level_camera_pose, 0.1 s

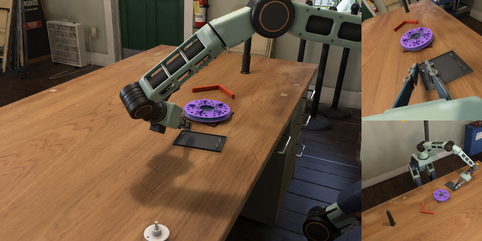R 9 463 959, 39 57 72, 88 0 -48, 22. Base. Camera 509, 0 42 91, 100 -1 0
R502616490539557572588500452022 B500500500

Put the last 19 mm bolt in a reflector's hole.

hold
